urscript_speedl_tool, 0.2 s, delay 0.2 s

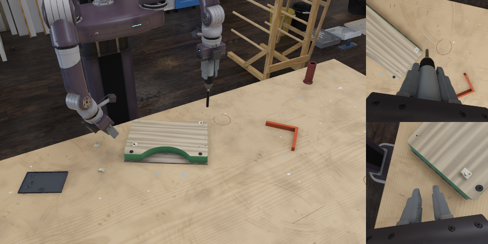R -277 823 981, 30 89 33, 76 -1 -65, 24. L 96 647 1112, -1 100 -1, 89 1 46, 32. Base. Camera 899, 0 62 78, 100 1 0

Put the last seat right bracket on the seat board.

speedl(in_tool([-0.092, 0.048, -0.021, -0.02, -0.39, 0.82]), a=5) # right
rq_move(190) # right
speedl(in_tool([0.001, 0.001, -0.005, 0.00, 0.00, 0.00]), a=5) # left
rq_move(195) # left
set_base([0.000, 0.000, 0.00])
